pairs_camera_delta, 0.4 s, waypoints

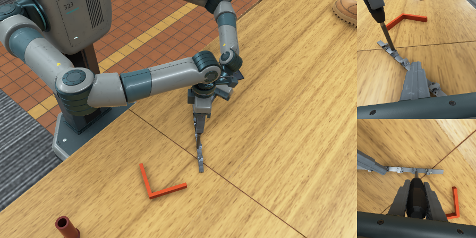R 71 20 1082, -1 62 79, -3 79 -62, 28. L 72 1 1241, -50 87 -2, -82 -46 35, 0. Base. Camera 1020, 0 -61 -79

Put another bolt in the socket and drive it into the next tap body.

R: position x=-1 y=+4 z=+5 rotation rx=+0.2 ry=-0.1 rz=+0.1 grip=-9 | L: position x=+0 y=+5 z=+7 rotation rx=+1.0 ry=+0.3 rz=-0.2 | base forward=+0 left=+0 turn_left=+0.0
